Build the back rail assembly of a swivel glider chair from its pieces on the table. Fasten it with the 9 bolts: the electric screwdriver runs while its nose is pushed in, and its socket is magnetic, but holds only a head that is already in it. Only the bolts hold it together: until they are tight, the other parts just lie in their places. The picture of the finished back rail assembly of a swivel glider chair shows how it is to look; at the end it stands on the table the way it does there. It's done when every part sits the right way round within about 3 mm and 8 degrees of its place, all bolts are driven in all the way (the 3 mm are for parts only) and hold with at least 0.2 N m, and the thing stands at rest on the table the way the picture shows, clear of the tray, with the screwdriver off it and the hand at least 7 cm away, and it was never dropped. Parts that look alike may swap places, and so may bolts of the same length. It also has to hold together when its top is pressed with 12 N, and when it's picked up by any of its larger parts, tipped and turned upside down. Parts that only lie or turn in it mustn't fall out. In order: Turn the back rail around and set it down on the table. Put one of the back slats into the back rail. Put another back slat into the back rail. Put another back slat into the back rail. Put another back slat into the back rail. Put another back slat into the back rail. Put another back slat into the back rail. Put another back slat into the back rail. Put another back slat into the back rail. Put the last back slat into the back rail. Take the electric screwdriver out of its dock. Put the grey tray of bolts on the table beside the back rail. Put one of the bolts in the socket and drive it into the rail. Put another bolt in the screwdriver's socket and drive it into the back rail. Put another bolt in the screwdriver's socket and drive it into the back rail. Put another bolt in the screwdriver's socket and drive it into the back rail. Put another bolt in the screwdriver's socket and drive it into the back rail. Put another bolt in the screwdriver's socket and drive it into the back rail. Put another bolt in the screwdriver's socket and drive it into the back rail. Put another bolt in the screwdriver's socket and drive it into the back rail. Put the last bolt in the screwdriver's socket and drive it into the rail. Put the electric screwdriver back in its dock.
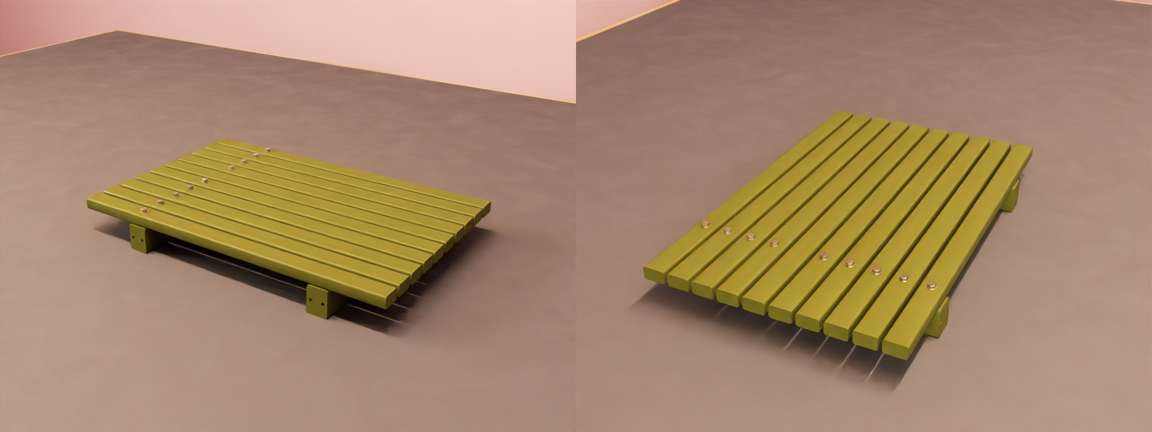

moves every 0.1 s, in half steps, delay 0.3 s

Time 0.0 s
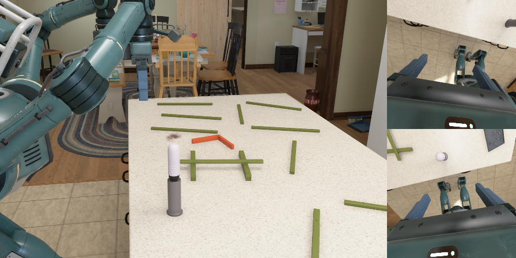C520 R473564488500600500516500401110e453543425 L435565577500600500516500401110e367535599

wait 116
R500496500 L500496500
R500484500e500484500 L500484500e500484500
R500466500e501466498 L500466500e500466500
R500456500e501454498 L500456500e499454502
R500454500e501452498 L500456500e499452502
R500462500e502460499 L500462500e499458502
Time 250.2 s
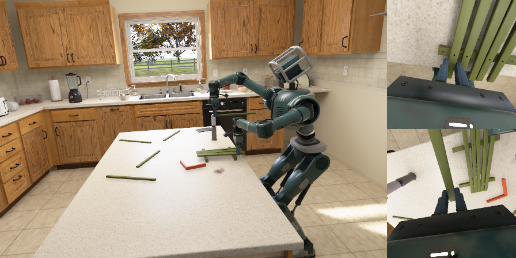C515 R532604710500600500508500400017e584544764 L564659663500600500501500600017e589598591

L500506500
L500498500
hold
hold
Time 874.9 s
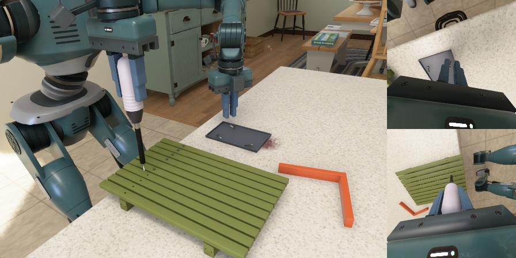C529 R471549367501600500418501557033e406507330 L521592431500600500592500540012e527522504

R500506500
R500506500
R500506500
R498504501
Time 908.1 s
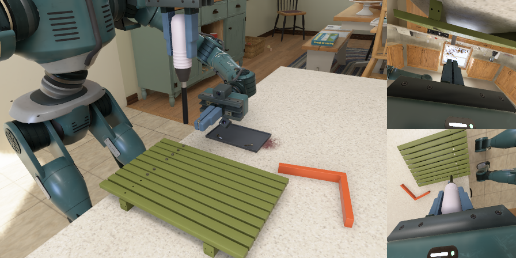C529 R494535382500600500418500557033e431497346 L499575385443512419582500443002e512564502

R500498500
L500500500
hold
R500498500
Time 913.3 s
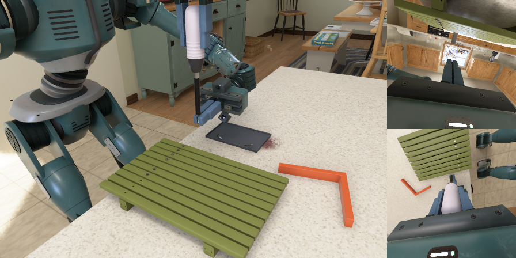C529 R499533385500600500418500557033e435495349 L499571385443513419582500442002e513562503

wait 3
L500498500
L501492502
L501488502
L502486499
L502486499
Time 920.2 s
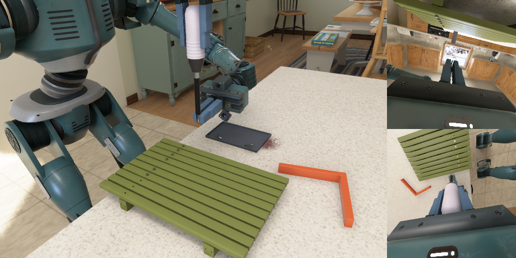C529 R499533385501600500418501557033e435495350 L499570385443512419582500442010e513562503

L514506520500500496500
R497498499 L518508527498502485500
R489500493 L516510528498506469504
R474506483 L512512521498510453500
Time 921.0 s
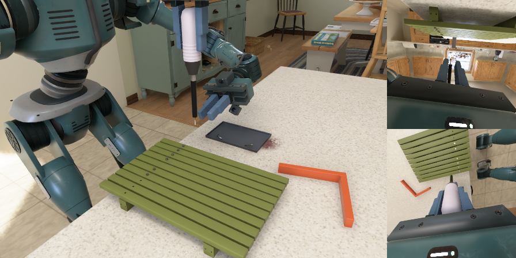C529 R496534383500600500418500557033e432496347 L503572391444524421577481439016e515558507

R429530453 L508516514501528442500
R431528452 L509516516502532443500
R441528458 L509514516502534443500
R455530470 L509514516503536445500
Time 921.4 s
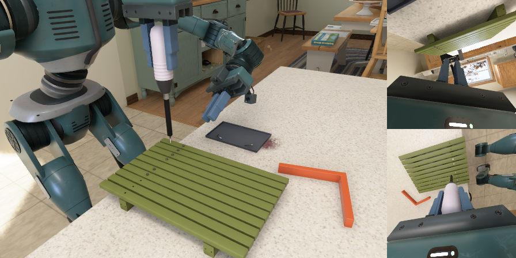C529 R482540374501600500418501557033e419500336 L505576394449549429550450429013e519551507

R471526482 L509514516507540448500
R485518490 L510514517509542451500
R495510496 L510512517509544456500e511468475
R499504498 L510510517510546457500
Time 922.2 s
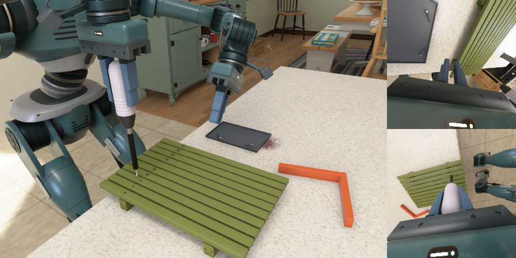C529 R468550363500600500418500557033e402507328 L509582401470587461458451424013e524538498

L512510516520552470500
L512512516521552472500
L509518516519546477500
L507526512516534484500
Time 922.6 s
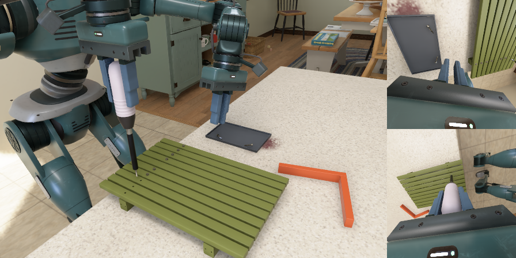C529 R467550363500600500418500557033e402507328 L511585405484597481421476444013e525533491

L504528507510520490500
L500526504504508495500
L498518501502502499500
L500510500
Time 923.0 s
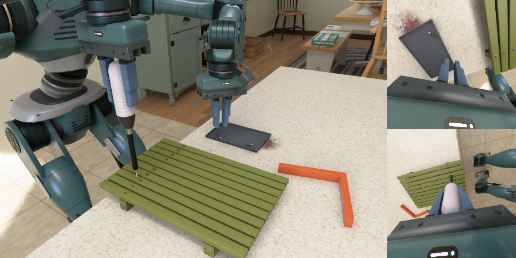C529 R467550363500600500418500557033e402507328 L513589409498600498404497472013e525531484

hold
hold
hold
hold
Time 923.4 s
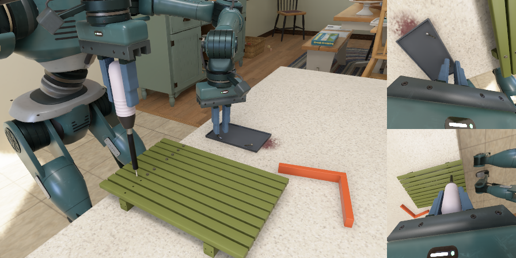C529 R468550363500600500418500557033e402507328 L513593409500600501403500476013e525532483

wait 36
R502500499
R505500497
R510502497
R510502497
R505504497
R501504497
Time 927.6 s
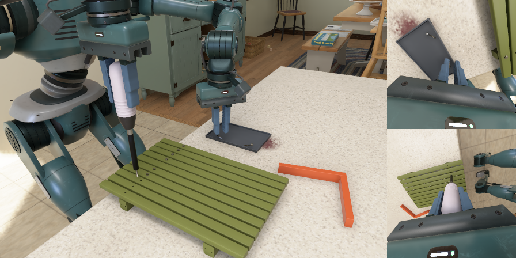C529 R468550363500600500418500557033e402507328 L513593409500600501403500476013e525532483

R499504498
R500504500
R500506500
R500506500
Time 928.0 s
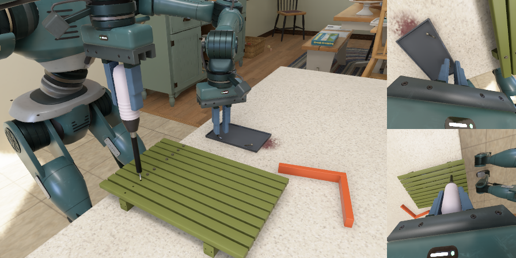C529 R469551362500600500418500557033e403508328 L513593409500600501403500476013e525532483

R500504500
R500502500
hold
R500502500
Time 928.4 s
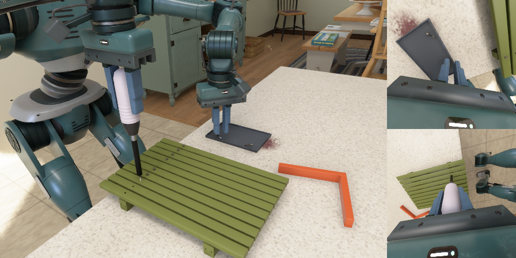C529 R469553362500600500418500557033e403508328 L513593409500600501403500476013e525532483

R500502500
R500502500
R500502500
R500502500
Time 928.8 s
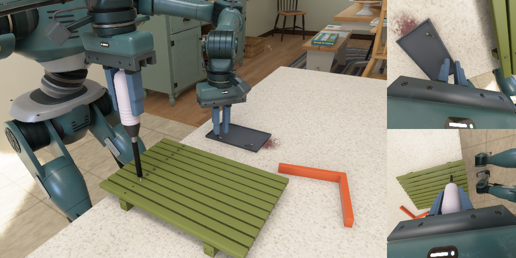C529 R469554362500600500418500557033e403509328 L513593409500600501403500476013e525532483

R500502500
R500504500
R500506500
R500498500
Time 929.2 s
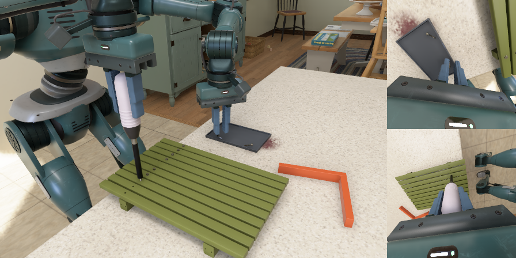C529 R469555362500600500418500557033e403509328 L513593409500600501403500476013e525532483

hold
hold
hold
hold
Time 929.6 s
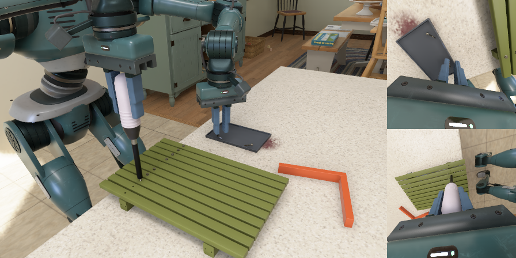C529 R469555362500600500418500557033e403509328 L513593409500600501403500476013e525532483

hold
hold
hold
hold
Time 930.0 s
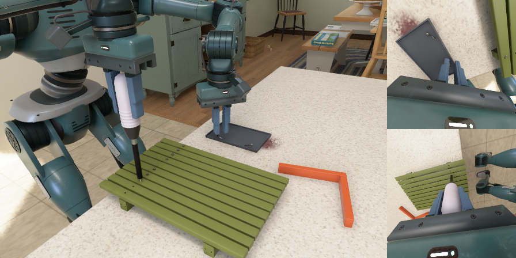C529 R469555362500600500418500557033e403509328 L513593409500600501403500476013e525532483

hold
hold
hold
hold
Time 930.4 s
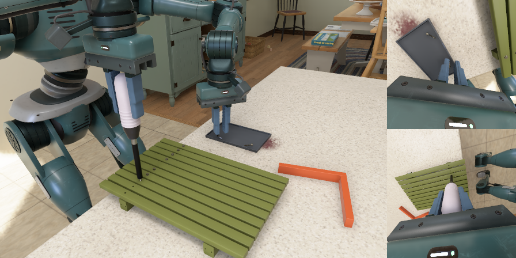C529 R469555362500600500418500557033e403509328 L513593409500600501403500476013e525532483

hold
hold
hold
hold
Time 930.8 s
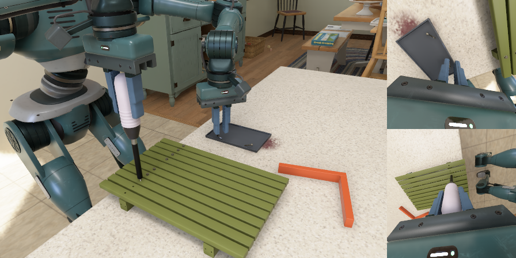C529 R469555362500600500418500557033e403509328 L513593409500600501403500476013e525532483

hold
R500500500
R500506500
R500510500
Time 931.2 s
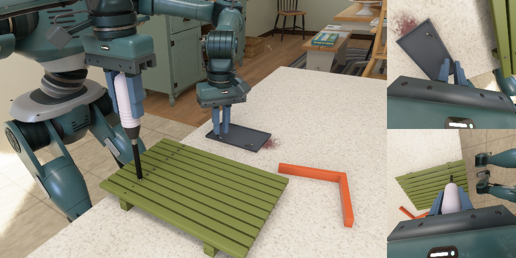C529 R469555362500600500418500557033e403509328 L513593409500600501403500476013e525532483

R500512500
hold
hold
hold
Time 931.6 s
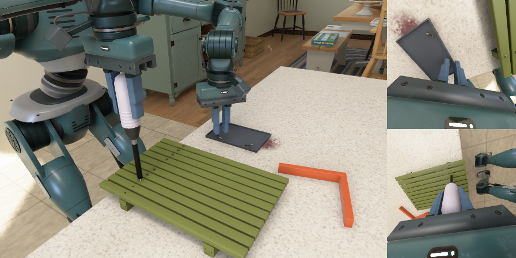C529 R469555362500600500418500557033e403509328 L513593409500600500403500476013e525532483

hold
R500510500
hold
hold
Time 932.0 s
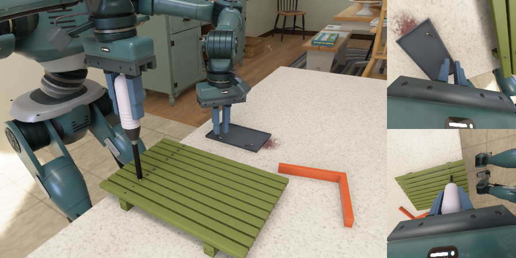C529 R469555362500600500418500557033e403510328 L513593409500600500403500476013e525532483

hold
hold
R500510500
hold
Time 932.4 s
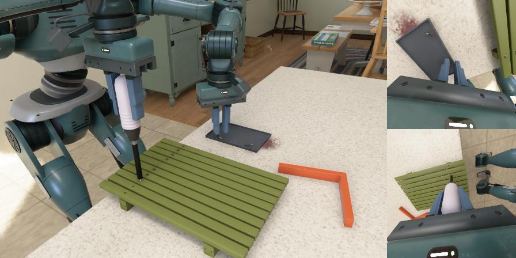C529 R469556362500600500418500557033e403510328 L513593409500600500403500476013e525532483

hold
hold
hold
R500510500
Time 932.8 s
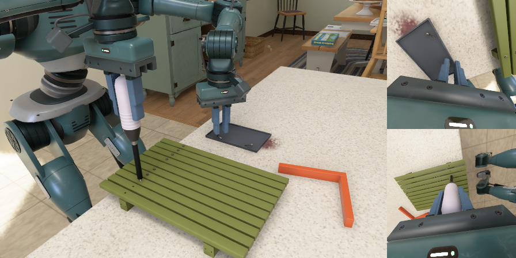C529 R469556362500600500418500557033e403510328 L513593409500600500403500476013e525532483

hold
hold
hold
hold
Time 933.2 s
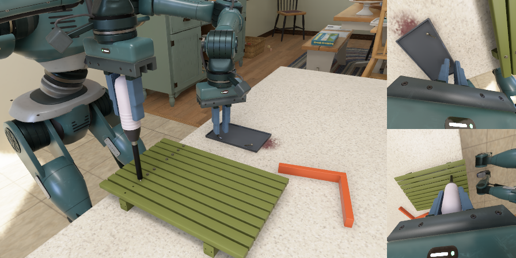C529 R469556362500600500418500557033e403510328 L513593409500600500403500476013e525532483

R500510500
hold
hold
hold
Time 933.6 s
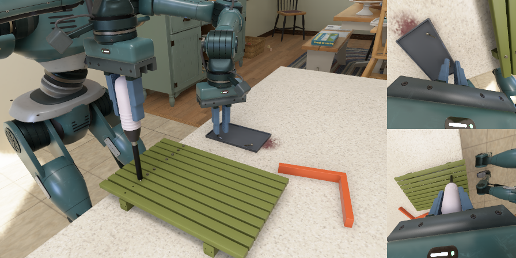C529 R469556362500600500418500557033e403510328 L513593409500600500403500476013e525532483

hold
hold
R500510500
hold
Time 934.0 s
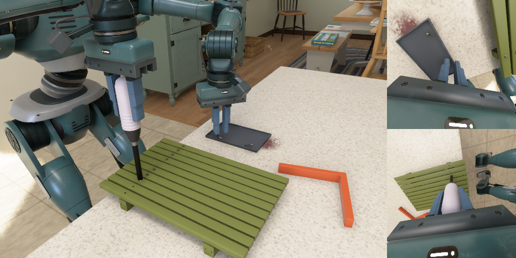C529 R469556362500600500418500557033e403510328 L513593409500600500403500476013e525532483

hold
hold
hold
R500510500
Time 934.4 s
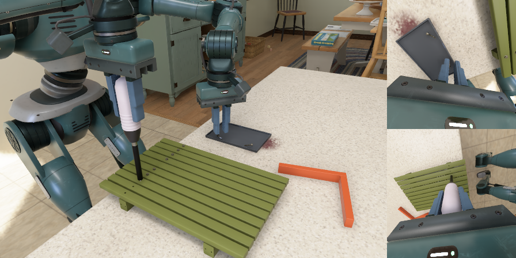C529 R469556362500600500418500557033e403510328 L513593409500600500403500476013e525532483

hold
hold
hold
hold
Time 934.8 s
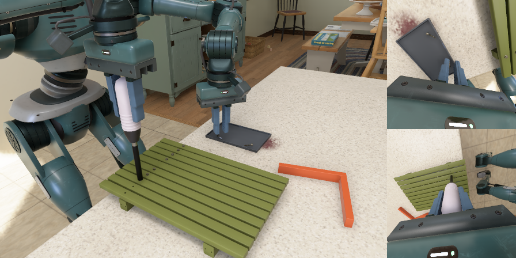C529 R469557362500600500418500557033e403510328 L513593409500600500403500476013e525532483

hold
R500510500
hold
hold
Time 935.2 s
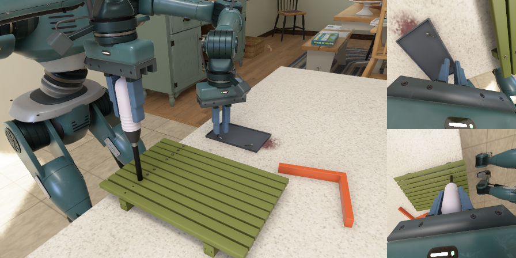C529 R469557362500600500418500557033e403510328 L513593409500600500403500476013e525532483

hold
hold
hold
hold
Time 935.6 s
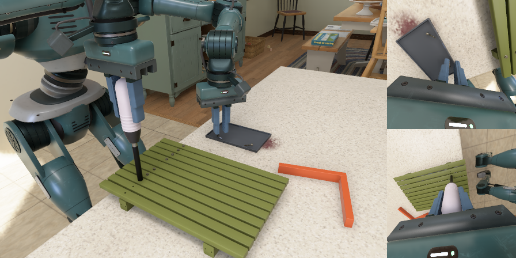C529 R469557362500600500418500557033e403510328 L513593409500600500403500476013e525532483

hold
R500510500
hold
hold
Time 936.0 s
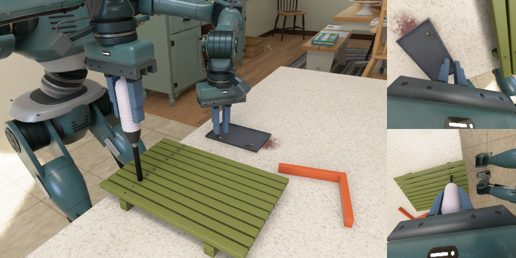C529 R469557362500600500418500557033e403510328 L513593409500600500403500476013e525532483

L500502504
L499502510500502500500
L497502511
R500510500 L497504511500502500500
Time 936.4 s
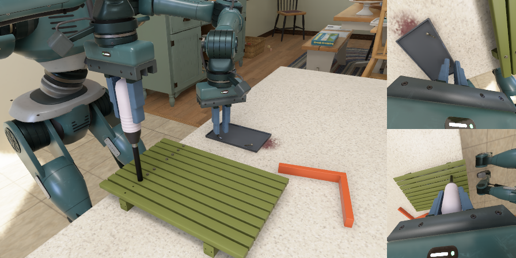C529 R469557362500600500418500557033e403510328 L513593409500600500403500476013e525532483

L499504510500502500500
L500502509
L499502510500502500500
L499504510
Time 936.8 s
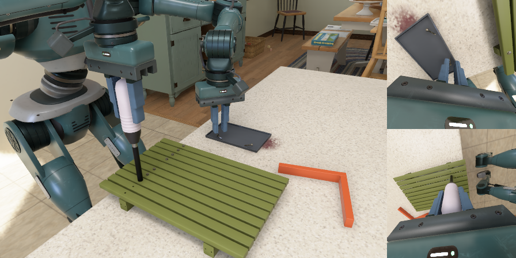C529 R469557362500600500418500557033e403510328 L513593411500600500403500477013e525532485

L499504510500502500500
L499502510
L499502510500502500500
L499502510
